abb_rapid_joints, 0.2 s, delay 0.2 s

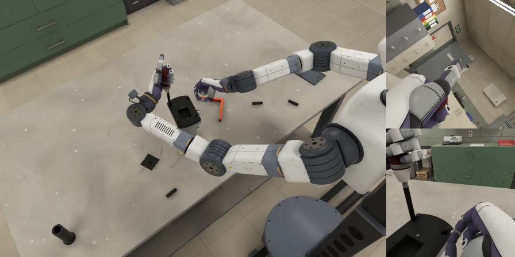R joints 70 1 -86 78 21 -49 108, 612 232 214, 14 65 -75, 99 -2 16, 0, tips 18 41 106, 19 52 107, 6 44 68, -10 42 60, -21 40 55. L joints 50 23 11 48 110 -94 13, 641 280 386, -35 -92 18, -93 32 -15, 0, tips 68 -94 79, 22 -38 76, 5 -34 70, -11 -30 64, -29 -43 73. Torso joints 717. Base. Camera -72 685 1165, 49 -30 -81, -59 -80 -6
T_ROB_R: MoveAbsJ [70.0,0.8,-85.5,78.1,20.9,-49.0,107.8], vmax, fine, tool0;
T_ROB_R: g_MoveTo 0.0;
T_ROB_R: Set_thumb [17.6,41.5,105.8];
T_ROB_R: Set_index [19.1,52.5,107.1];
T_ROB_R: Set_middle [6.0,43.8,67.7];
T_ROB_R: Set_ring [-9.7,41.8,60.0];
T_ROB_R: Set_little [-20.9,40.4,54.7];
T_ROB_L: MoveAbsJ [50.2,22.9,11.3,48.5,110.1,-93.6,12.8], vmax, fine, tool0;
T_ROB_L: g_MoveTo 0.0;
T_ROB_L: Set_thumb [68.5,-93.6,78.9];
T_ROB_L: Set_index [21.6,-38.5,76.0];
T_ROB_L: Set_middle [4.6,-34.3,70.3];
T_ROB_L: Set_ring [-11.4,-30.2,64.1];
T_ROB_L: Set_little [-28.6,-43.3,73.2];
Set_torso [717.1];
Set_base [0.0,0.0,0.0];

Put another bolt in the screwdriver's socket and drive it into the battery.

T_ROB_R: Set_thumb [17.5,42.1,105.6];
T_ROB_R: Set_index [19.2,52.0,106.4];
T_ROB_R: Set_middle [5.9,43.9,68.0];
T_ROB_R: Set_ring [-9.7,41.7,59.4];
T_ROB_R: Set_little [-20.6,40.4,54.8];
T_ROB_L: MoveAbsJ [50.3,22.9,11.3,48.4,110.3,-93.6,12.7], vmax, fine, tool0;
T_ROB_L: Set_thumb [63.6,-95.9,79.6];
T_ROB_L: Set_index [21.6,-38.6,72.5];
T_ROB_L: Set_middle [4.8,-36.5,64.9];
T_ROB_L: Set_ring [-11.8,-32.3,59.3];
T_ROB_L: Set_little [-28.7,-43.8,72.1];
Set_base [0.0,-0.1,0.0];
